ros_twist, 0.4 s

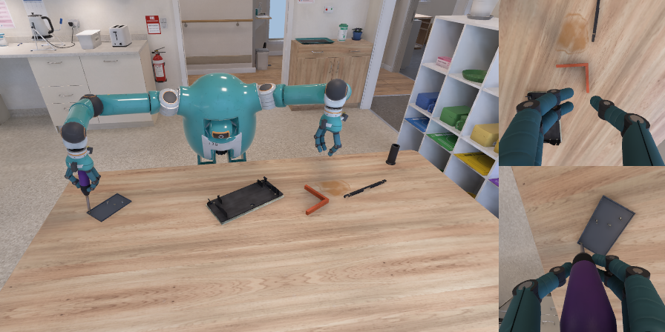R 476 -538 911, -8 -17 -98, 14 98 -18, 24, tips 0 -20 144, 12 22 146, -12 21 146. L 522 379 1022, 0 0 -100, 91 40 0, 24, tips 0 21 145, 12 -20 147, -12 -20 147. Base. Camera 1442 -45 1586, -83 12 -55, 14 99 0

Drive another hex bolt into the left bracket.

right_twist: {linear: {x: 0.041, y: 0.111, z: -0.033}, angular: {x: -0.62, y: 0.57, z: 0.83}}
right_gripper: {position: 0.009}
right_thumb: {thumb_x: 0.000, thumb_y: 0.000, thumb_z: 0.000}
right_index: {index_x: 0.000, index_y: 0.000, index_z: 0.000}
right_middle: {middle_x: 0.000, middle_y: 0.000, middle_z: 0.000}
left_twist: {linear: {x: 0.000, y: 0.000, z: 0.000}, angular: {x: 0.00, y: 0.00, z: 0.00}}
left_gripper: {position: 0.024}
left_thumb: {thumb_x: 0.000, thumb_y: 0.000, thumb_z: 0.000}
left_index: {index_x: 0.000, index_y: 0.000, index_z: 0.000}
left_middle: {middle_x: 0.000, middle_y: 0.000, middle_z: 0.000}
cmd_vel: {linear: {x: 0.000, y: 0.000}, angular: {z: 0.000}}
